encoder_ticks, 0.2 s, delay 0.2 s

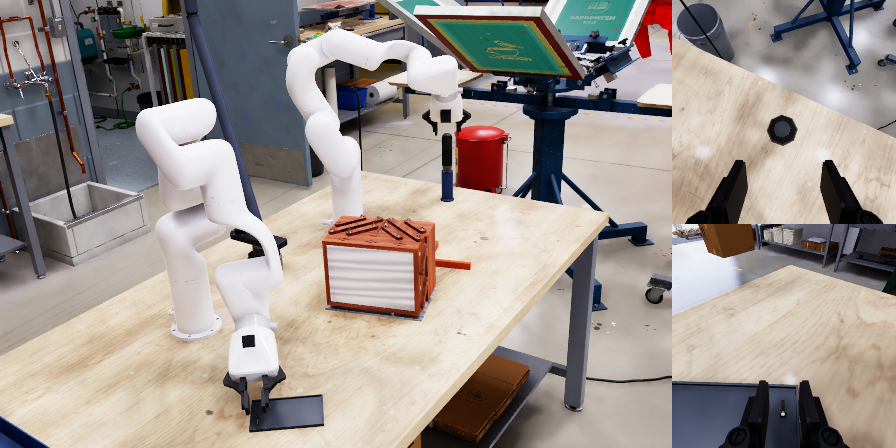R joints -8 10 -4 158 -139 52 172, 433 -511 45, 58 -66 -47, -75 -66 0, 26. L joints -31 -29 -19 142 -43 61 -93, 219 688 270, -22 45 -87, 90 44 0, 62. Camera 1299 -1315 907, -57 73 -39, 80 59 -7
1956,2165,2004,3845,471,2642,4005,26,1696,1715,1833,3661,1557,2744,992,62

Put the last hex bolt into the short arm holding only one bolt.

1981,2211,2030,3803,624,2669,3983,10,1696,1715,1833,3661,1557,2744,991,62
